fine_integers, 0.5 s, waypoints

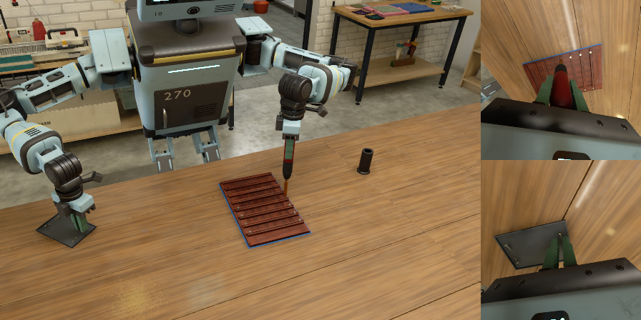R 409 -431 789, 0 0 -100, 75 66 0, 9. L 491 192 959, 0 0 -100, 87 -49 0, 30. Base. Camera 1350 -306 1604, -76 30 -57, 36 93 1
40911,-43111,78923,-12907,-28626,-49,914,49150,19190,95888,27131,15785,3,3047,0,0,0

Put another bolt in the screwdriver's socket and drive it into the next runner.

40899,-43114,78930,-12907,-28631,-51,957,49189,19179,95275,27155,15791,-23,31,-7,10,0
